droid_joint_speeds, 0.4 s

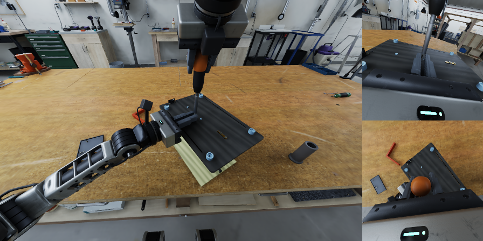R joints 132 27 -98 106 -79 83 -106, 440 -59 344, 49 3 -87, 7 -100 0, 34. L joints 30 34 -51 123 -142 21 10, 424 -49 194, 49 -87 0, -87 -49 0, 9. Torso joints 329. Base. Head -2 42. Camera 124 -3 449, 74 -3 -67, -3 -100 0

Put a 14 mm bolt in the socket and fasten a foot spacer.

[0.02, -0.01, 0.02, -0.04, 0.03, 0.03, -0.03, 0.78, -0.02, 0.08, 0.01, 0.06, 0.03, 0.00, 0.01, 0.89, 0.000, 0.000, 0.000, 0.000, 0.00, 0.00]
